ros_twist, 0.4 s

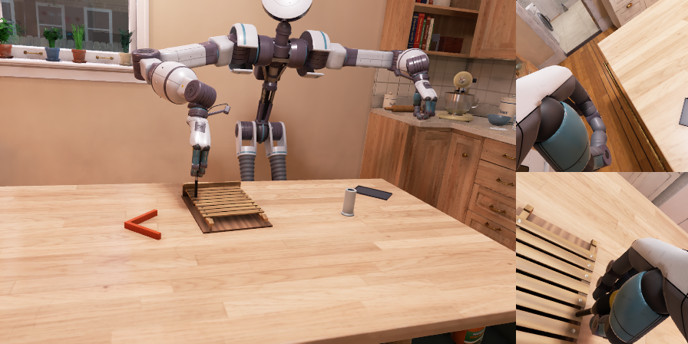R 742 -493 141, -18 -8 -98, 98 -14 -17, 20, tips 22 39 152, 33 80 154, 9 81 154. L 598 481 305, 0 0 -100, -100 0 0, 0, tips 24 -50 133, 28 -64 135, 9 -54 88. Base. Camera 2050 -702 539, -91 30 -29, 29 96 8

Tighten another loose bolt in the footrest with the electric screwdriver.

right_twist: {linear: {x: -0.002, y: 0.000, z: 0.000}, angular: {x: 0.01, y: -0.01, z: 0.71}}
right_gripper: {position: 0.006}
right_thumb: {thumb_x: 0.000, thumb_y: 0.000, thumb_z: 0.000}
right_index: {index_x: 0.000, index_y: 0.000, index_z: 0.000}
right_middle: {middle_x: 0.000, middle_y: 0.000, middle_z: 0.000}
left_twist: {linear: {x: 0.000, y: 0.000, z: 0.000}, angular: {x: 0.00, y: 0.00, z: 0.00}}
left_gripper: {position: 0.000}
left_thumb: {thumb_x: 0.000, thumb_y: 0.000, thumb_z: 0.000}
left_index: {index_x: 0.000, index_y: 0.000, index_z: 0.000}
left_middle: {middle_x: 0.000, middle_y: 0.000, middle_z: 0.000}
cmd_vel: {linear: {x: 0.000, y: 0.000}, angular: {z: 0.000}}
